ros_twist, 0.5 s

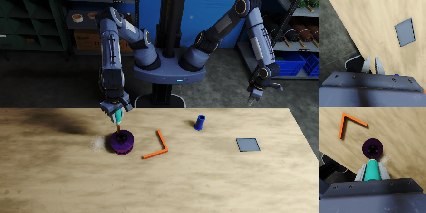R 585 -291 225, 1 0 -100, 71 -70 1, 35. L 428 399 152, 0 0 -100, 87 -49 0, 14. Base. Camera 1146 -197 987, -63 10 -77, 5 100 8

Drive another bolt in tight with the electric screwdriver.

right_twist: {linear: {x: 0.000, y: 0.002, z: -0.006}, angular: {x: 0.00, y: 0.00, z: 0.00}}
right_gripper: {position: 0.000}
left_twist: {linear: {x: 0.000, y: 0.000, z: 0.000}, angular: {x: 0.00, y: 0.00, z: 0.00}}
left_gripper: {position: 0.014}
cmd_vel: {linear: {x: 0.000, y: 0.000}, angular: {z: 0.000}}
